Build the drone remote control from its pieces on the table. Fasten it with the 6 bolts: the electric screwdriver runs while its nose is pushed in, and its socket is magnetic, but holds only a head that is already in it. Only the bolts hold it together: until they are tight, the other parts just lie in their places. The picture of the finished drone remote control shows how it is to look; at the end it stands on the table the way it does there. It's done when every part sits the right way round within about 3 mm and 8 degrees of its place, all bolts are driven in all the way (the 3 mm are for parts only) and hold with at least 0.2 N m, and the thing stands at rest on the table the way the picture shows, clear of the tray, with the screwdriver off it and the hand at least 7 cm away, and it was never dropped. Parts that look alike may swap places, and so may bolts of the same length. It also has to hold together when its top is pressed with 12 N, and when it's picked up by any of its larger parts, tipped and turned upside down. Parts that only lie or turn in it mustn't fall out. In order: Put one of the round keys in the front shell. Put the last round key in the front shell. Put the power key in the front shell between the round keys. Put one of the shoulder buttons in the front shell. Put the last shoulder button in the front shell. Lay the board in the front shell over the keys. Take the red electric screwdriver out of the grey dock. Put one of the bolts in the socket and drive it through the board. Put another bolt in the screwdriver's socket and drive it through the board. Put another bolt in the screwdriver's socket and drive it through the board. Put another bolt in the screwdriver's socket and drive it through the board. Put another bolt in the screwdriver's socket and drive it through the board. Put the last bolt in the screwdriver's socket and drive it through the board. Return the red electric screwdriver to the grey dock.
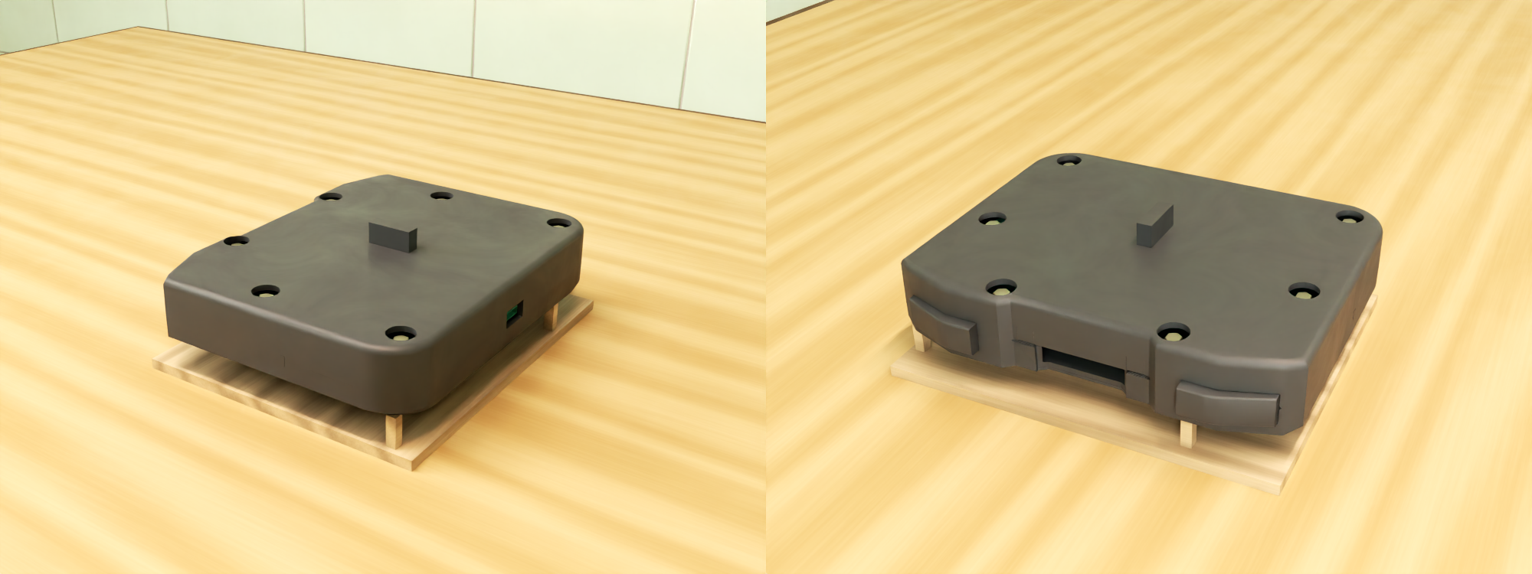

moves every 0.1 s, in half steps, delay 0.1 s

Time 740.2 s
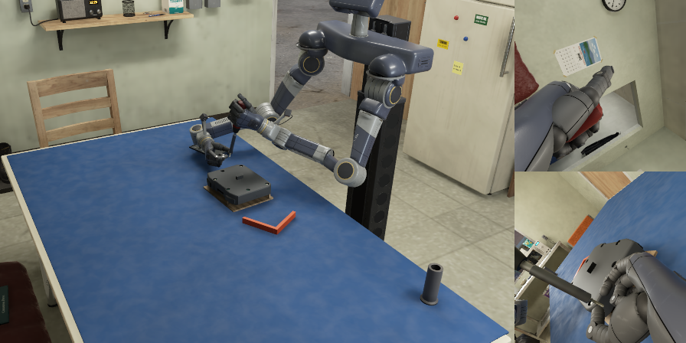C527 R476722718591507459458504409006t517531606i518563608m506543574r490541563l478540558e513706786 L479664720438450560558522578000t569406579i521454589m505465579r489471565l473461572e583709662

R490494492505492517500t500501500i500499500r500500502l501499502 L500482467497486496500
R497492484506490523500t500502499i500498499l501499501 L497488460499482496500
R500488478509488529500t501505498i501495498m500500499r500500499l501500499 L493490452499478494500e505502505
R501486473510486533500t501508496i501492496m500500497r500500497l500500497 L492492447499474494500
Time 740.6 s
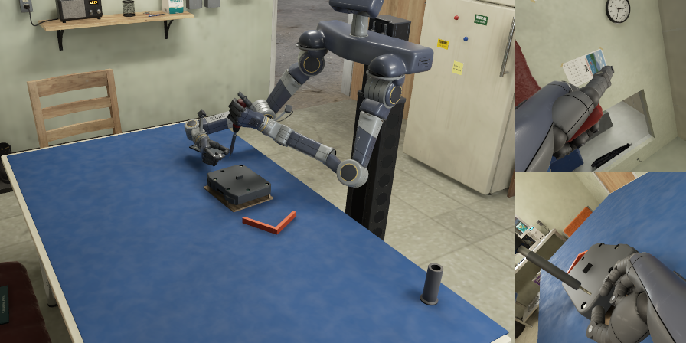C527 R474721716591522465464502407005t517533606i518562607m506543574r490541565l479539559e508703784 L478661712430453553550521584000t569406579i521454589m505465579r489471565l473461572e585710663

R503488473510486533500t501509496i501492496m500500497l501500497 L493492440499474494500
R505490473510486533500t501506498i501495498m500500497r500500497l501500497 L493494442499474492500
R507490470510484533500t499494503i499505503m500500502r500500502l500500502e479480494 L492494445499474492500
R506490468510484533500m500500502r500499503 L490496447499474492500
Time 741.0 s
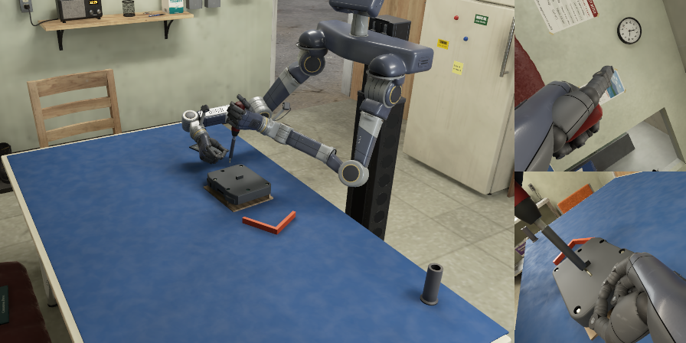C527 R474720710586546478474502403000t518541603i519554604m506543570r490540562l479539556e504699782 L475660699418457539533520592000t569406579i521454589m505465579r489471565l473461572e587711665

R507490470510484531500m500501503r500500504 L488496445499474492500e483494497
R509490470508484531500m500500502l500500502 L488496445499474494500
R513492469510484533500i500501501m500500502 L486498448501474494500
R515494469510484533500 L488498449500474492500
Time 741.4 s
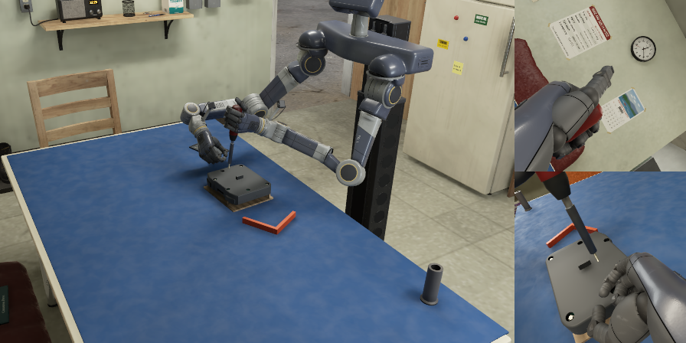C527 R474719704574566492486504401003t517533606i518560607m506543573r490540566l479539559e499695780 L471660686410461522516519597000t569406579i521454589m505465579r489471565l473461572e584710665

R513494469510484533500 L490498449499474492500
R511496470510484531500 L492500447499474492500
R510500468510484531500 L490500445499474492500
R510502468510484531500 L488504447500474492500e476484492
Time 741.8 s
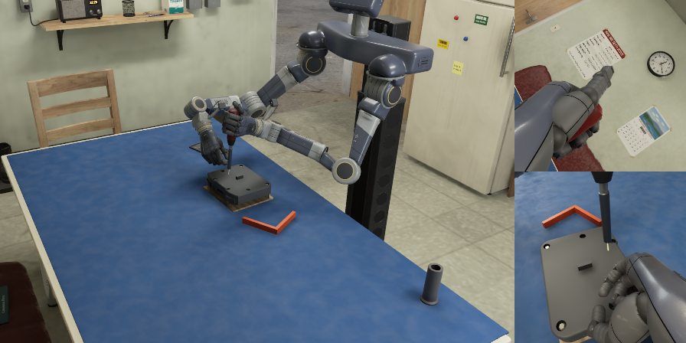C527 R475719698557582507496511401004t517533606i518561608m506543574r490540566l479539560e497691776 L468661674406466504497519598000t569406579i521454589m505465579r489471565l473461572e580709665

R509502470509484529500 L488508449500476492500
R507506474507484525500 L490510457499480492500
R508510478506486521500 L491512465499482494500
R508512486505492515500 L496516476499486496500
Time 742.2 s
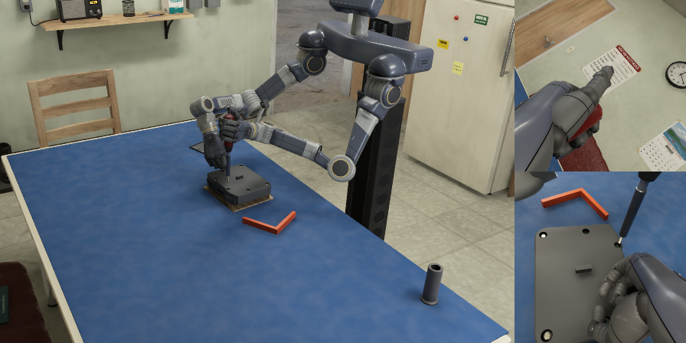C527 R476721692537591518506517402004t517533606i518561608m506543574r490540566l479539560e494687771 L465663663405471489482520596000t569406579i521454589m505465579r489471565l473461572e576706665

R507516493502496510500 L500520488
R504514499501498504500 L503514495500498498500
hold
hold
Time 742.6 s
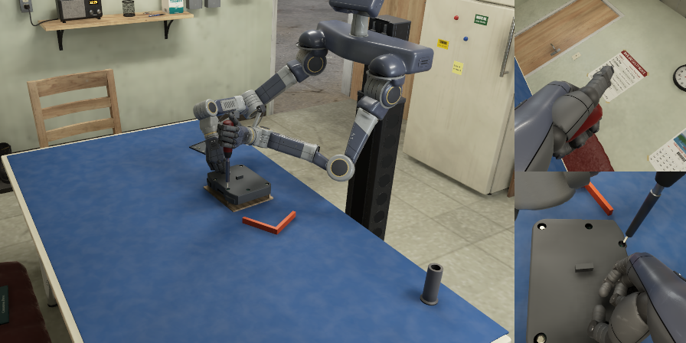C527 R476724690531593521508520402004t517533606i518561608m506543574r490540566l479539560e495687769 L464667660405472484478521595000t569406579i521454589m505465579r489471565l473461572e575706665

L502498502
hold
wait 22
L502498500
L502504500
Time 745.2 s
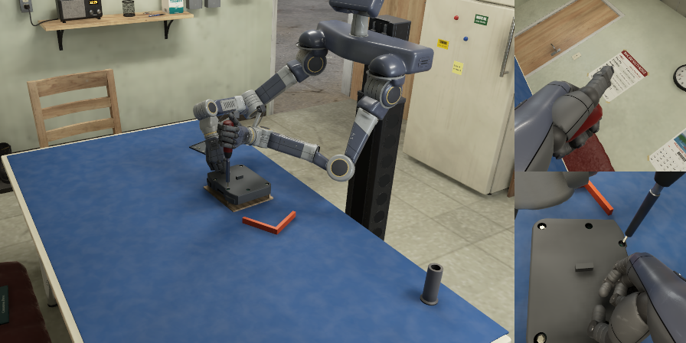C527 R476724690531593521508520402004t517533606i518561608m506543574r490540566l479539560e495687769 L464667660405472484478521595000t569406579i521454589m505465579r489471565l473461572e575706665

L504512499
L506514499
L504510499
L502506500
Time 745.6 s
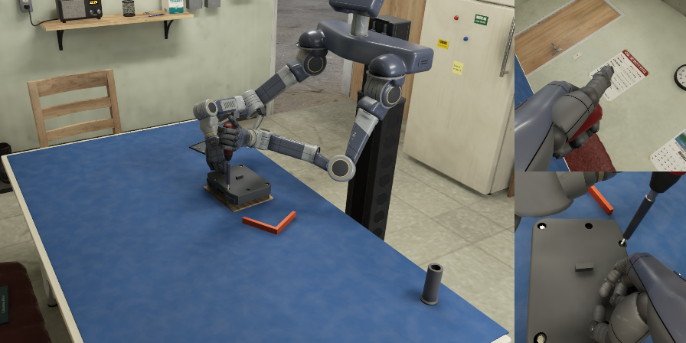C527 R476724690531593521508520402004t517533606i518561608m506543574r490540566l479539560e495687769 L465670659405472484478521595000t569406579i521454589m505465579r489471565l473461572e576707665

L502504502
L504502501
L504502499
hold
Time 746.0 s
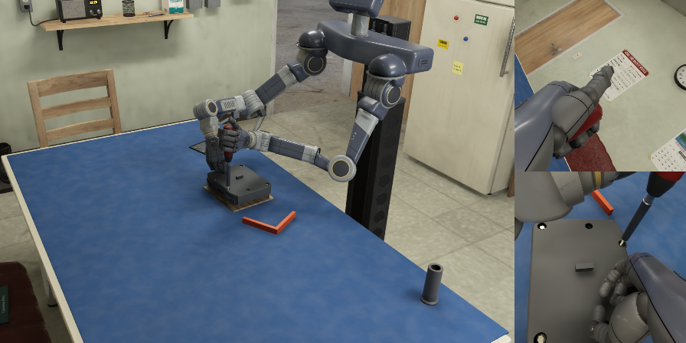C527 R476724690531593521508520402004t517533606i518561608m506543574r490540566l479539560e495687769 L465671659405472484478521595000t569406579i521454589m505465579r489471565l473461572e577707666

hold
hold
R502498500
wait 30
L502500502
hold
L500498502
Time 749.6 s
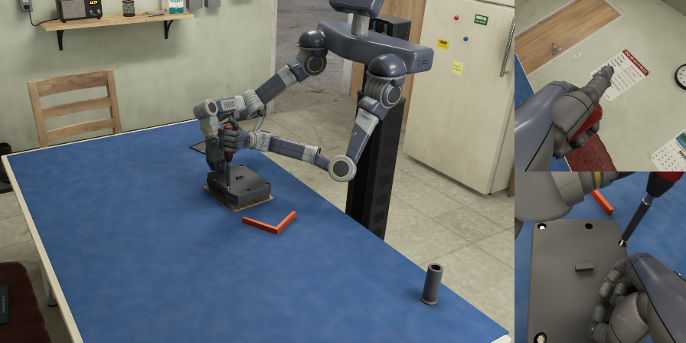C527 R476724690531593521508520402004t517533606i518561608m506543574r490540566l479539560e495687769 L465671659405473484478521595000t569406579i521454589m505465579r489471565l473461572e577707666

hold
L501500504
hold
L502500500
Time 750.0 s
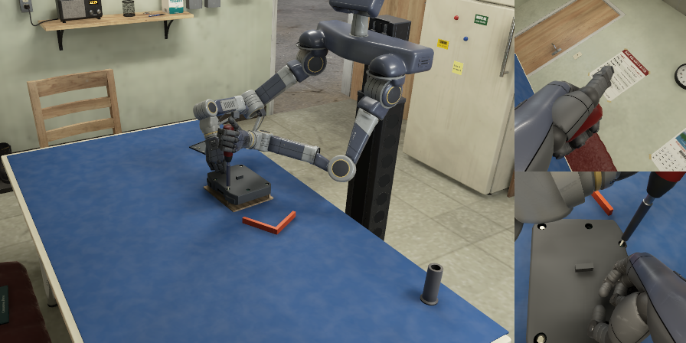C527 R476724690531593521508520402004t517533606i518561608m506543574r490540566l479539560e495687769 L464671660405473484478521595000t569406579i521454589m505465579r489471565l473461572e576707666

L504500497
hold
hold
hold
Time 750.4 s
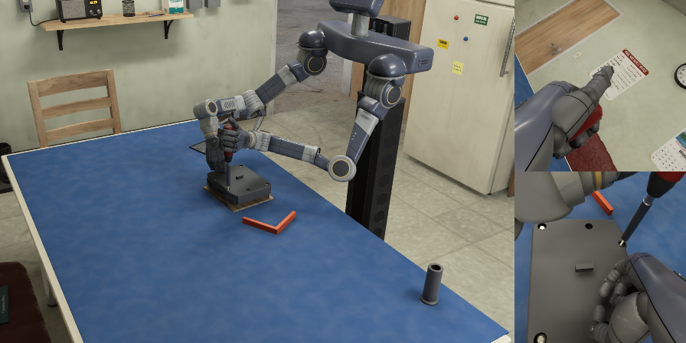C527 R476724690531593521508520402004t517533606i518561608m506543574r490540566l479539560e495687769 L464671659405473484478521595000t569406579i521454589m505465579r489471565l473461572e576707666

hold
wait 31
L504498499
hold
L502496502
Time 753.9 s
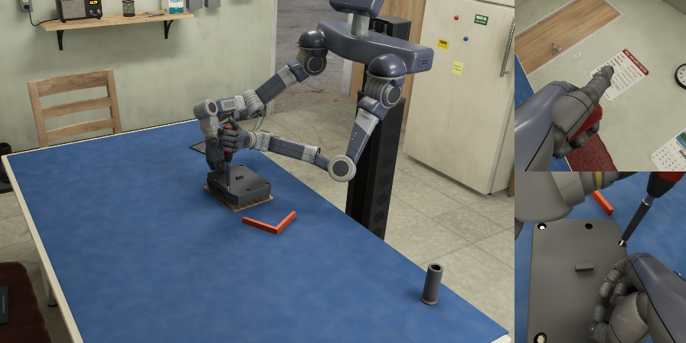C527 R476724690531593521508520402004t517533606i518561608m506543574r490540566l479539560e495687769 L464671659405473484478521595000t569406579i521454589m505465579r489471565l473461572e576707666

L501496504
L501496504
L501496504
hold
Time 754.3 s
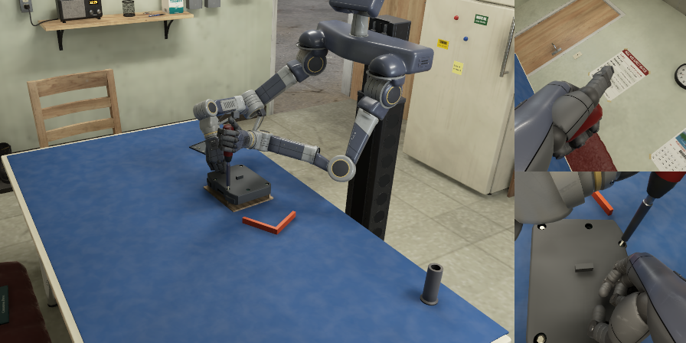C527 R476724690531593521508520402004t517533606i518561608m506543574r490540566l479539560e495687769 L464671660405473484478521595000t569406579i521454589m505465579r489471565l473461572e576707666

L504496501
Lr500498495
L504498499
L502500500
